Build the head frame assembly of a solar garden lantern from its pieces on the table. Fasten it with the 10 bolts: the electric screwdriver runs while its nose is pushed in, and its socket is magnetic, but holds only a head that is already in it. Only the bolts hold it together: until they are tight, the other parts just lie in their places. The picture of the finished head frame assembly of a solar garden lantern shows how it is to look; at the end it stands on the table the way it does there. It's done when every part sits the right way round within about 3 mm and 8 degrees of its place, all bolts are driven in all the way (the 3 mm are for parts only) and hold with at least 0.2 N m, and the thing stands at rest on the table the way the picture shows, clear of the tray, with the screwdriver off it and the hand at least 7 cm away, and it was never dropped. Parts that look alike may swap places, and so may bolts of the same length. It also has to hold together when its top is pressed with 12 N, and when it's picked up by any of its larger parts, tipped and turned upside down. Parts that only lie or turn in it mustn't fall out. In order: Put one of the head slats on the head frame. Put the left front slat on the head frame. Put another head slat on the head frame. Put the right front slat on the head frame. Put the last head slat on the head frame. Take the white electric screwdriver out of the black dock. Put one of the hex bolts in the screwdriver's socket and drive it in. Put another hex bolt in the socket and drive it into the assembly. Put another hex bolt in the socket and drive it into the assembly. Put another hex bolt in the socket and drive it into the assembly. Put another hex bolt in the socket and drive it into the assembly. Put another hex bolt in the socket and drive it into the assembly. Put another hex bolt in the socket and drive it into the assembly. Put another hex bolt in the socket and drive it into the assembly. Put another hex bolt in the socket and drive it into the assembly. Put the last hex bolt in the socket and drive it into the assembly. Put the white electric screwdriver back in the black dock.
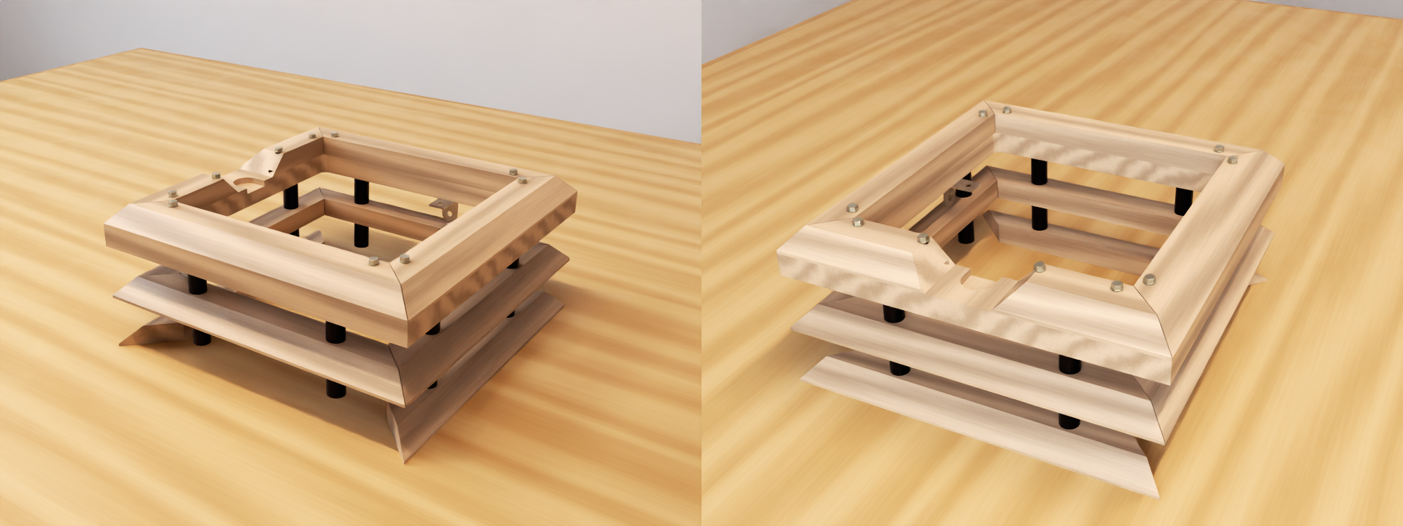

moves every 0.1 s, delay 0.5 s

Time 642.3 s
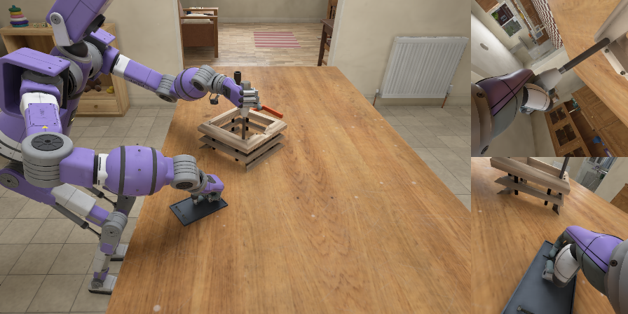C533 R474652433480597517577505563000t518537606i519556607m506544574r490540566e398585392 L522590480600507502498497600000t535436603i520463568m505464568r491467563e433610557

Rt500501499 Li501492490
Rt500501499i500498499m500500497r500500497
hold
R501500500t501503499i501497499m500500497r500500497
R500498500m500500497r500500497
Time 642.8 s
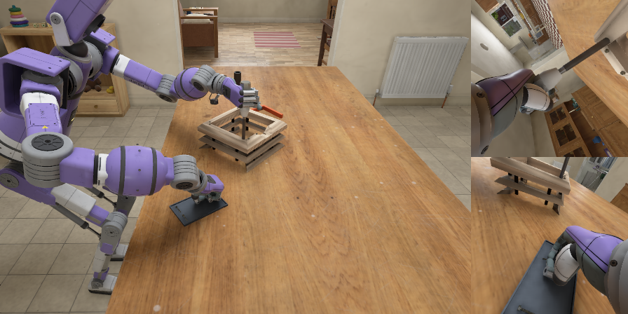C533 R474652433480597517577505563000t517539606i519552608m506544574r490540566e398585392 L522590480600507502498497600000t535436603i520463568m506464568r491467563e433610557

R500493500m500500497
R501489500m500500497r500501498 Lm500490490
R501492500i500497498r500501498
hold
Rm500500499
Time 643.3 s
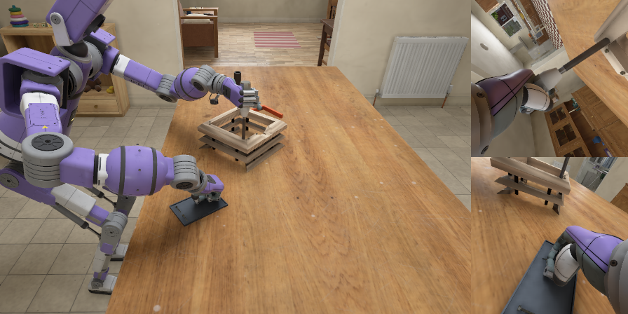C533 R474652433480597517577505563000t518539606i519552608m506544570r490540562e398585392 L522590480600507502498497600000t535436603i520463568m506464568r491467563e433610557

hold
hold
hold
hold
Rt500502499
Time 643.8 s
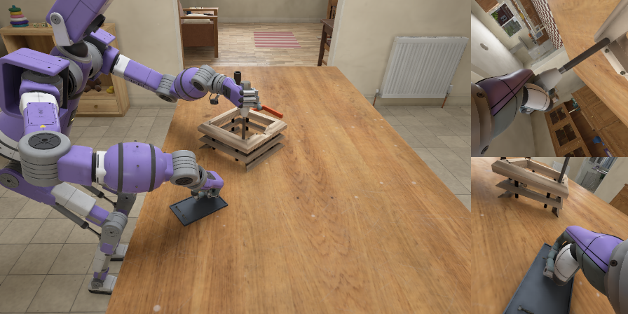C533 R474649433480597517577505563000t518539606i519552608m506544567r490541559e397584391 L522590480600507502498497600000t535436603i520463568m506464568r491467563e433610557

Rm500500501r500500501
Ri500498499
Rm500500502
Rr500500501
hold
Rm500500501r500500501
Rt500501500
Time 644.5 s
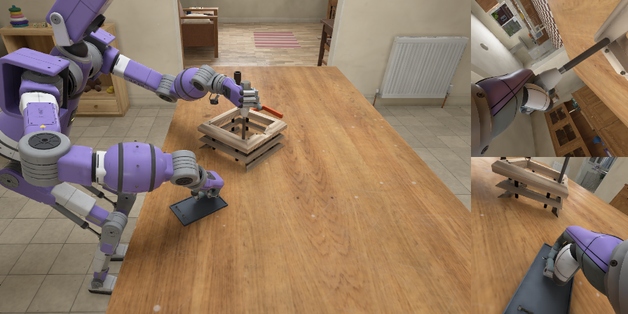C533 R474649433480597517577505563000t518539606i519552608m506544567r490541560e397584391 L522590480600507502498497600000t535436603i520463568m506464568r491467563e433610557

Rm500500501r500500501
L500504500
Rm500500501 L500503501500499499500m500490490
L500501501500498499500
L499500501500497500500
L499499501501496500500
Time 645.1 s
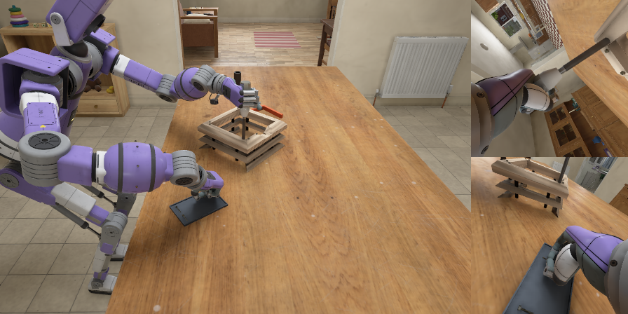C533 R474649433480597517577505563000t518539606i519552608m507544569r490541561e397584391 L522590480600507502498497600000t535436603i520463568m506464568r491467563e433610557

Rt500501499 L499498501
L499496501500498499500
L499494501
L499493500
hold
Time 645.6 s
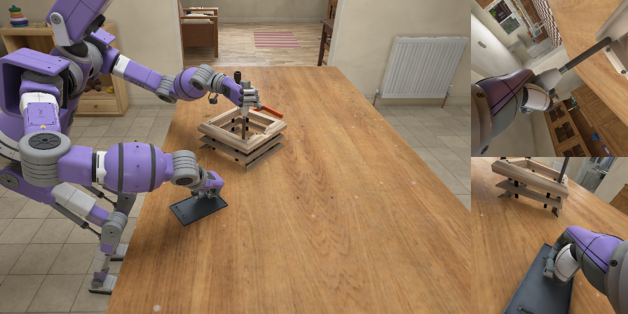C533 R474649433480597517577505563000t518539607i519552608m507543569r490541562e397584391 L522589481600507507494496600000t535436603i520463568m505464568r491467563e432611556

R500500500
hold
hold
hold
hold
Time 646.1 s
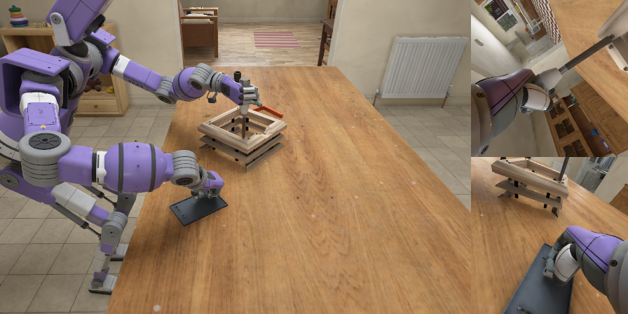C533 R474649433480597517577505563000t518539606i519552608m507543569r490541562e397584391 L521587481600506508492496600000t535436603i520463568m506464568r491467563e432611555

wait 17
Lm499490491
hold
hold
hold
hold
Lm500491490
hold
hold
Lm501491490
hold
hold
hold
hold
hold
hold
hold
hold
hold
hold
R499498502499499500500 L499499500
R499495505498497499500 L499497500
R498490511497495497500 L499495501i501493490m500490490
R496483520495492494500 L497492503499501501500
R494479528493489492500e502489500 L493491506499503501500
R493477537491485490500 L490490511499505501500
R492478541490483488500 L487490515498507501500
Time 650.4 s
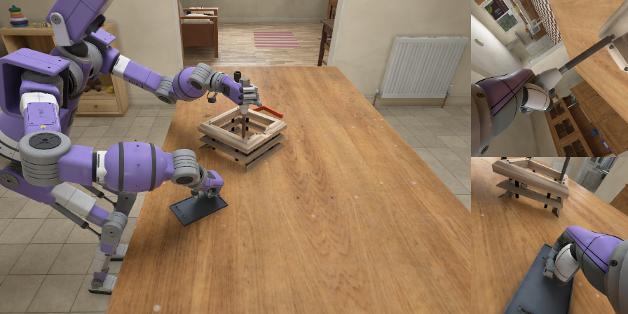C533 R474648434480597515576505565000t518539606i519552608m507543569r490541562e398584391 L521587481600506508492496600000t535436603i520463568m506464568r491467563e432611555

R491480543490482486500 L483490519498509501500
R491480544491482485500 L478489522498511500500
R490480543492482485500e513493507 L475489525497512500500
R489480544493481484500 L473489527497513501500
R488481544494481484500 L475489528497513502500m499490490
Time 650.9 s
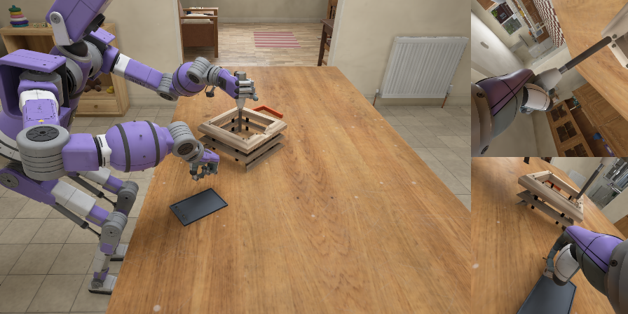C533 R472637452497600496558505581000t518539606i519551608m507543569r490541562e399580392 L516582486600507499501499600000t535436603i520463568m506464568r491467563e432610563

R488481544496481484500 L476489528497513502500
R488481544497482483500 L478490527497513501500
R489482543498482483500e518495514 L479491524497512501500
R489484544499481482500 L480491522497511502500
R490487544500481482500 L481491522498511502500
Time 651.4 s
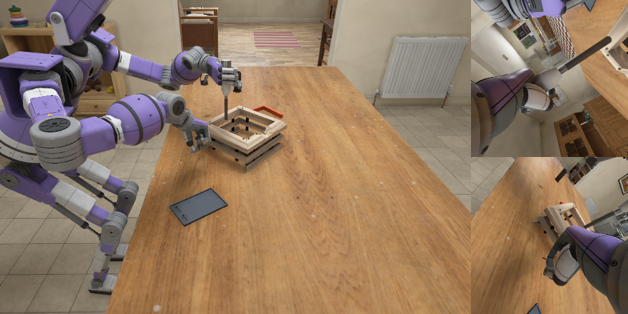C533 R468627472526596486532505595000t518539606i519551608m507543569r490541562e407577396 L504577497598506479520503598000t535436603i520463568m505464568r491467563e428606587

R490490544501481482500 L481490523498511501500
R489496543502481481500 L480490523498511501500m501490490
R488502543504480481500 L479489524497512502500
R490508541505480482500 L479489524497513502500
R490512540506480483500 L478490524498512502500
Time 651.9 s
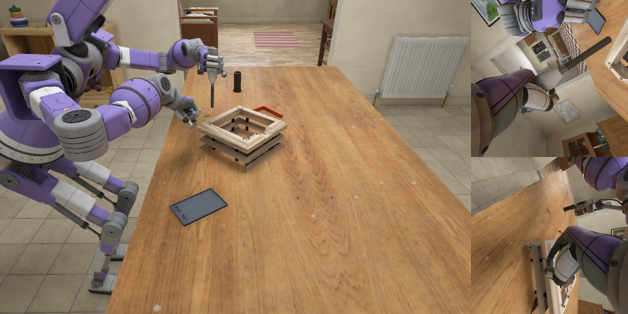C533 R464618496558581497499504600000t518539606i519551608m507543569r490541562e416576403 L493573510591507459541508591000t535436603i520463568m505464568r491467563e420597607

R491515537507482484500e506524515 L480491522498511502500
R493517533507484486500 L482492520498510501500
R495515526506487489500 L486494516498508501500
R497512518504491493500 L490496512499506501500
R499506510503495496500 L494497508500504501500
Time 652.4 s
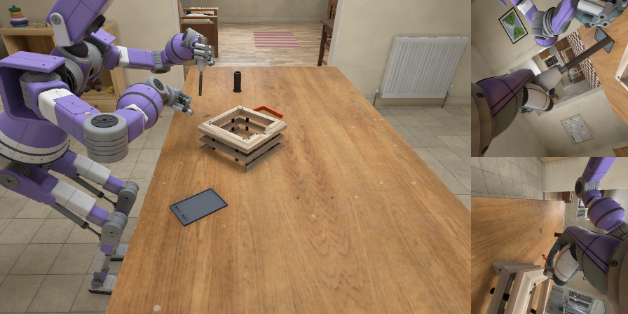C533 R460618520578557526466504594000t518539606i519551608m507543569r490541562e424586412 L481567522580506440559513580000t535436603i520463568m506464568r491467563e411600614

L497498504500502501500
hold
hold
hold
hold
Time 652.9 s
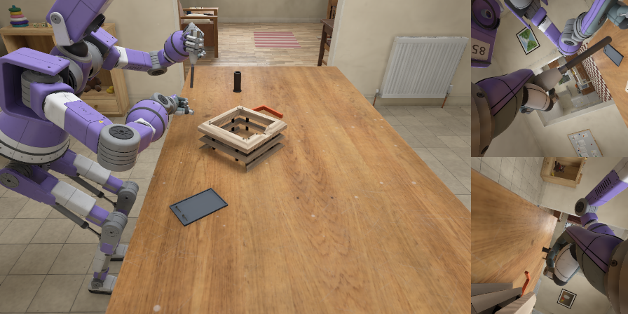C533 R458624533579540546448504585000t518539606i519551608m507543569r490541562e425595418 L474564529571505430568515571000t535436603i520463568m506464568r491467563e407602616

L500500500
Lm499490491
B500505500
B500512500
B500521500
Lm500491490 B501526500
B501527500
B500523500
B500515499
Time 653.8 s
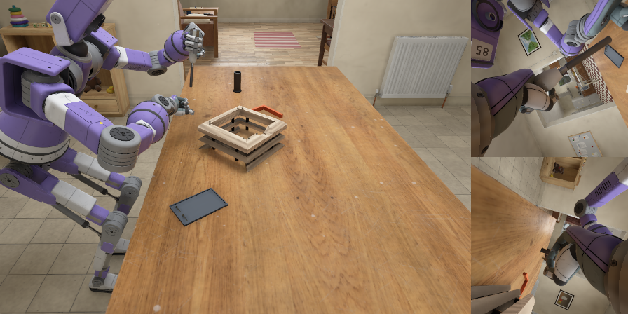C533 R458624536579539547448504585000t518539606i519551608m507543569r490541562e425595420 L474564532571505430569516571000t535436603i520463568m505463568r491467563e407602618

hold
Lm501491490
hold
Lr500490488
hold
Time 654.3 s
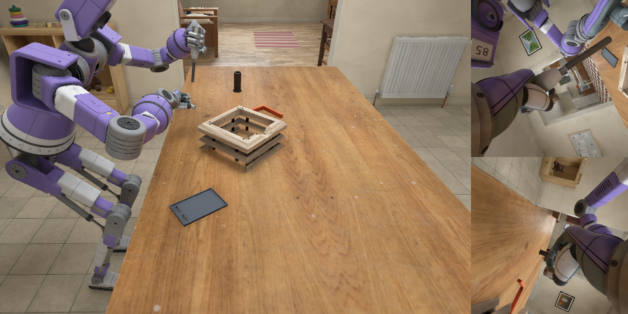C533 R458624548579539547448504585000t518539606i519551608m507543569r490541562e425595432 L474564544571505430569516571000t535436603i520463568m505464568r491467563e408602630

hold
Lr499490489
hold
hold
Lm500490491
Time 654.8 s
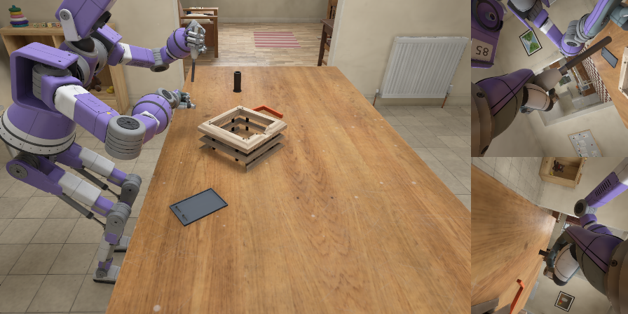C533 R458624548579539547448504585000t518539606i519551608m507543569r490541562e425595432 L474564543571505430569516571000t535436603i520463568m506464568r491467563e408602629

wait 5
Lm499491490
R500503500 L500503501
R500507501 L500508502
R500512502 L500517504r499490489
R500515503 L500524505
R500519503 L501533507
R500521503 L502538509e484516501
R500522503 L502540509m500490491
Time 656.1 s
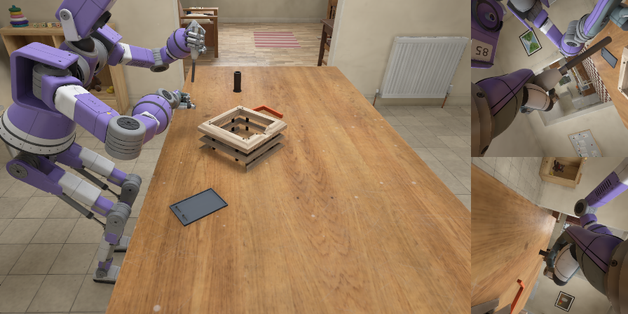C533 R458626548579539547448504585000t518539606i519551608m507543569r490541562e425596432 L474567544571505430569516571000t535436603i520463568m505464568r491467563e407603630

R500523502 L502539507
R500521502 L501535503e489513498
R500518501 L500532501
R500513500 L499525499m501491490
R499510500 L499519496
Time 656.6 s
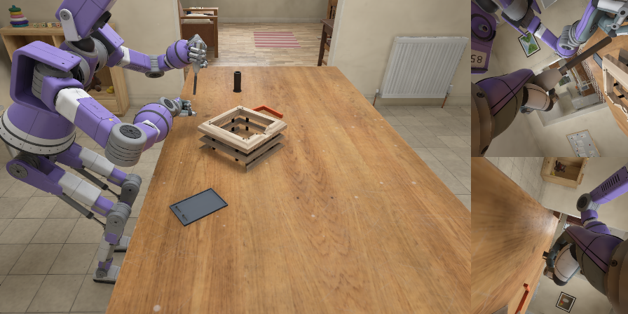C533 R458636549579539547448504585000t518539606i519551608m507543569r490541562e423604434 L475584548571505430569516571000t535436603i520463568m505464568r491467563e400612630

R500506500 L499513496
R500504500 L499508497501500501500
L499504498
hold
hold
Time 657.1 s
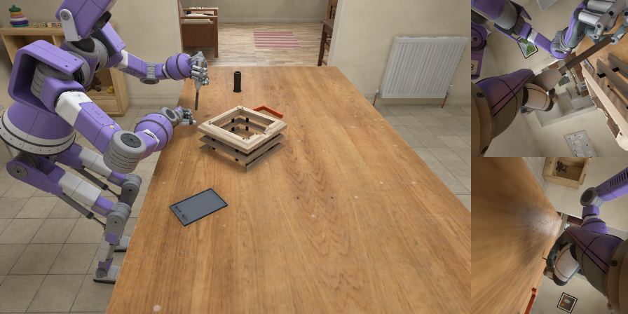C533 R458644550579539547448504585000t518539606i519551608m507543569r490541562e421610435 L475599548571505430569516571000t535436603i520463568m506464568r491467563e395619627

hold
Lm500490491
hold
hold
Li502493490
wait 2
Lr498490490
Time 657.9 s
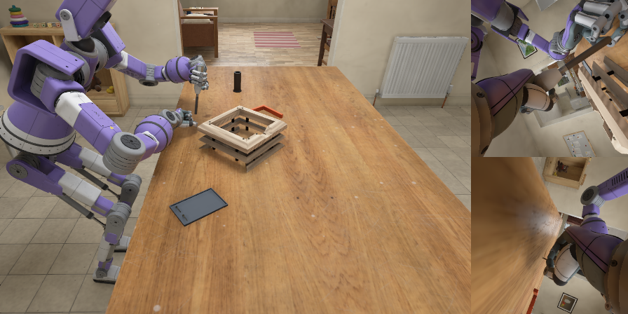C533 R458645550579539547448504585000t518539606i519551608m507543569r490541562e421610436 L474601547571505430569516571000t536436603i520463568m506464568r491467563e395620627

hold
R500502499 L500501500i501493490m499491490
R500504499 L500504498
R500505499 L499507497r499490489
R499505499 L499508496
R499504500 L500508496
R500503500 L500509496
R500503500 L500508497e498500500
L499506497m501491490
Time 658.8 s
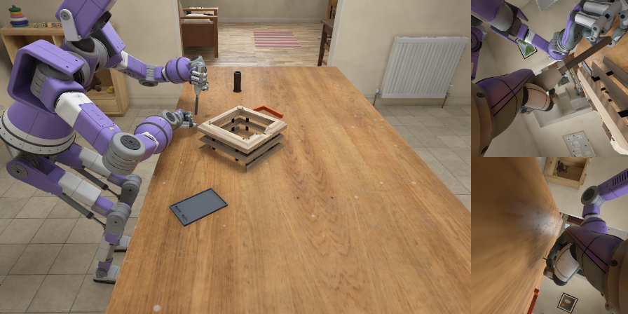C533 R458647549579539547448504585000t518539606i519551608m507543569r490541562e420611435 L474603546571505430569516571000t536436603i520463568m505464568r490467563e394621626

R500501499 Li501492490
Lr500490489
hold
hold
hold
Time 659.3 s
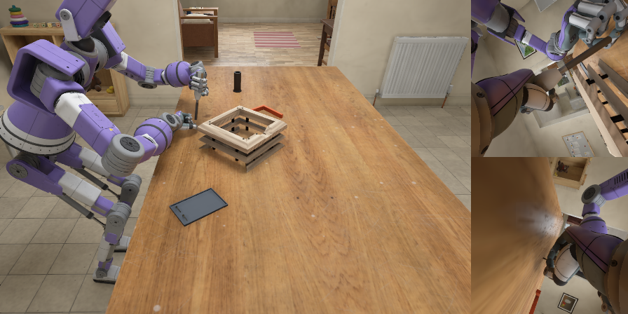C533 R458648549579539547448504585000t518539606i519551608m507543569r490541562e419612436 L474607544571505430569516571000t536436603i520463568m505464568r490467563e394622625

hold
Lr499490489
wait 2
Li500493490
Lm500490491
Rt501504499i501496498
Rt501505498i501496497m500500498r500500498
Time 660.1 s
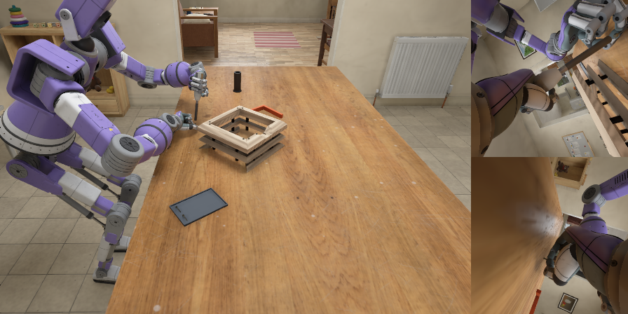C533 R458648549579539547448504585000t518539606i519551608m507543569r490541562e419612435 L474607544571505430569516571000t535436603i520463568m506464568r491467563e394622625

Ri501495497m500500497r500500497
Rm500500497
Rm500500497r500501497 Li501493490m499491490
Rm500500497
Rr500501498
Rm500501498 Lr499490488
Lm500491490
Rm500501499
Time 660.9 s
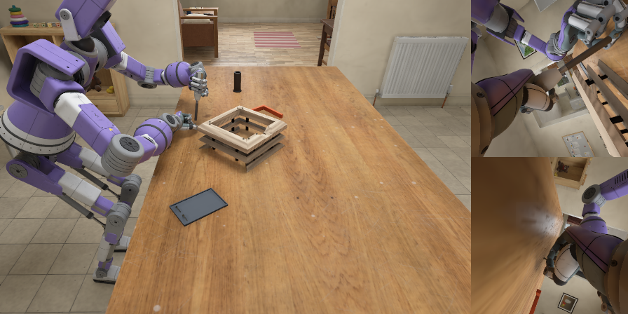C533 R458648549579539547448504585000t518539607i519551608m507544566r490542558e419612435 L474607544571505430569516571000t535436603i520463568m505463568r491467563e394622625

hold
hold
Li502493490
Lm501490491
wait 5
Lm500491490
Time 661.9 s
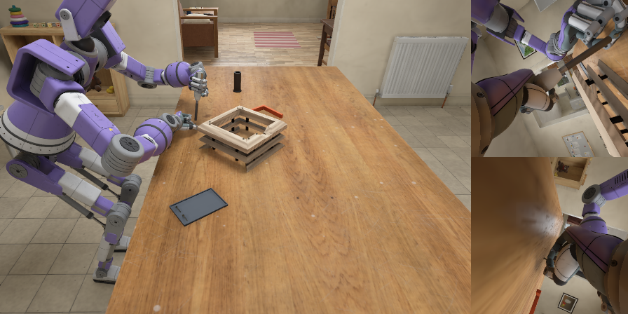C533 R458648549579539547448504585000t518539607i519551608m507545563r490543556e419612435 L474607544571505430569516571000t535436603i520463568m506464568r491467563e394622625

Li501492490
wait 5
L500500500
L500501498i500492490
L500503496
L500504496
L500504498m499491491r498490489
L500504500
L499504500
L499503500i501493490r499490489
L500502499
L501503499i502493490m501491490
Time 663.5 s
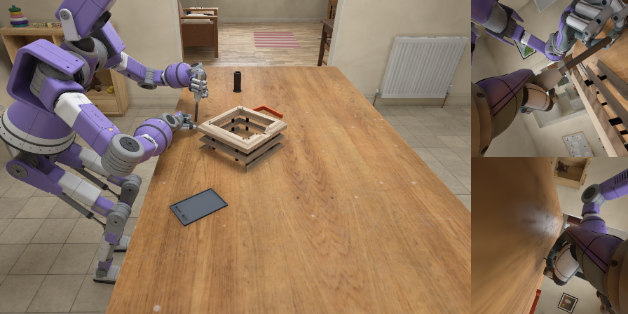C533 R458648549579539547448504585000t518539607i519551608m507545563r490543556e419612435 L474609543571505430569516571000t535436603i519463568m505464568r491467563e394623624

L500504498
L500505498r500490489
L500506498
R500500501
L499505499
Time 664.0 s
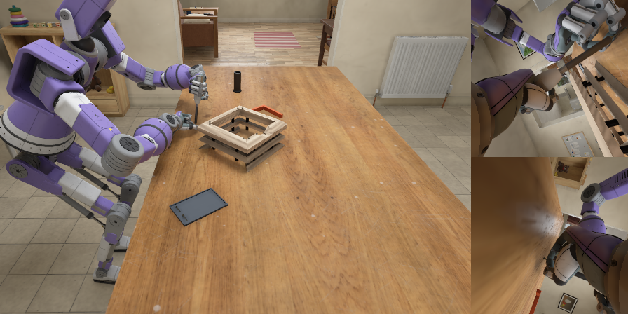C533 R458648549579539547448504585000t518539607i519551608m507545563r490543556e419612435 L474610543571505430569516571000t535436603i520463568m505464568r490467563e393624624

L500502500
L500499501m500490491
L500497502
L499496502
Rt500506497 L499495502
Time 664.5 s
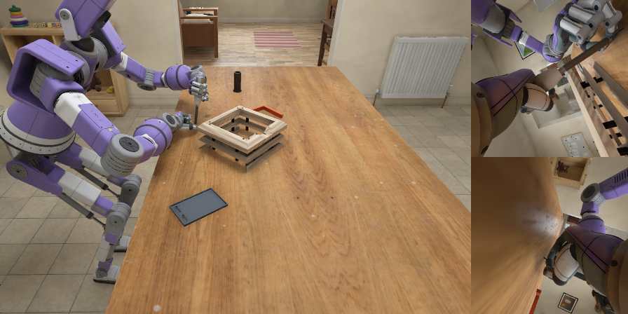C533 R458648549579539547448504585000t518539607i520549607m507545563r490543556e419612435 L474612542571506430569516571000t535436603i520463568m506464568r491467563e394624623

L500494501
Rr500501499 L501495500
Lr499490489
hold
hold
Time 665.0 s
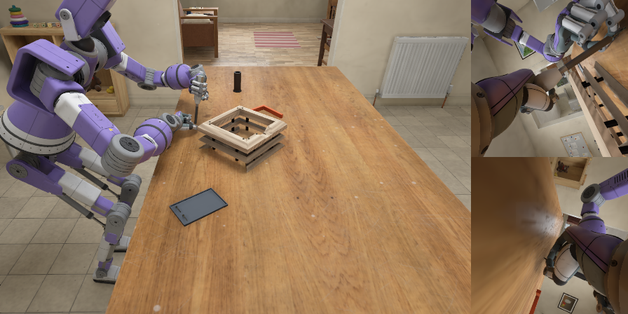C533 R458648549579539547448504585000t518539606i520550607m507545563r490543556e419612436 L474610543571506430569516571000t535436603i520463568m505464568r491467563e393624624

hold
hold
Li501492491
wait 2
L500498501m500491490
L501495501
L501491501e503494504
L501486502
L501484503
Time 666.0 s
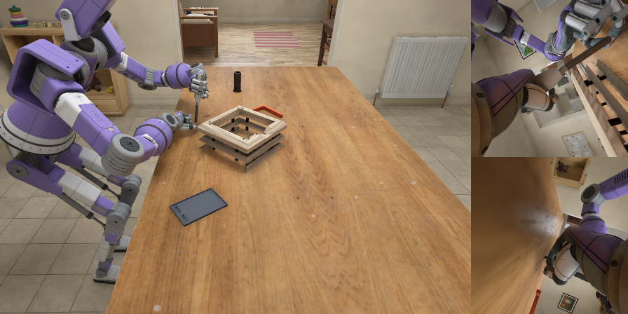C533 R458648549579539547448504585000t518540606i519550607m507545563r490544555e419612436 L474609543571505430569516571000t535436603i520462568m505463568r491467563e394624624

L502482503i500493490
L502484503
L502489502
L501492502
Li501493490
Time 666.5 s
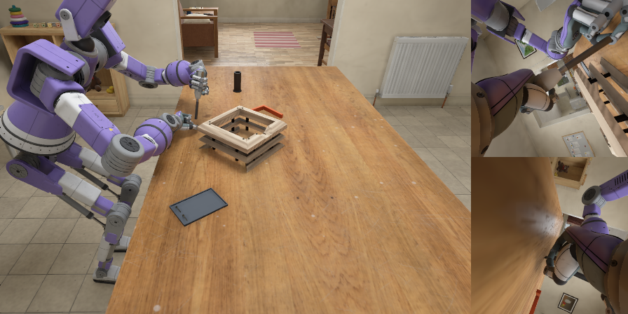C533 R458648549579539547448504585000t518540606i519550607m507545563r490544555e419612436 L475603544571505430569516571000t535436603i520462568m505464568r491467563e395621625

hold
hold
hold
hold
hold
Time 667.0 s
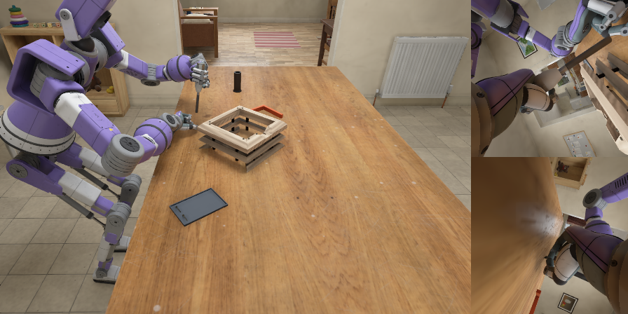C533 R458648549579539547448504585000t518540606i519550607m507545563r490544555e419612436 L476598545571505430569516571000t535436603i520463568m505464568r491467563e397619626

hold
hold
Li502493490
hold
hold
Lr498490489
hold
hold
Lr499490489
Li501493490
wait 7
Lr500490489
hold
Li500492490
L500499500
R500499500 L501496500e501496503
R500498500 L501493501r499490489
R500497500 L501489502
R500496500499500500500 L501485502i501493490
R500494500 L502480503
R500492500499501501500 L502477504e507488505
R501491500498502503500 L500475505501499500500
R501491500498502504500 L497474508501498500500
